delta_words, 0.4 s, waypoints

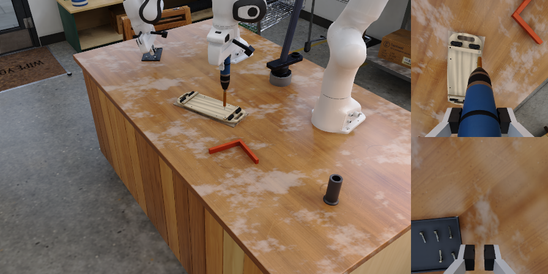R -280 848 1832, 30 95 -4, -11 -1 -99, 10. L 59 657 1306, 0 100 -1, -44 -1 -90, 37. Camera 917, -1 60 80, 100 2 0

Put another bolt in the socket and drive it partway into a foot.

R left 4 down 15 away 82 tipaway 1 ccw 10 tipleft 16 L right 24 down 21 near 3 cw 1 tipright 1 close 37
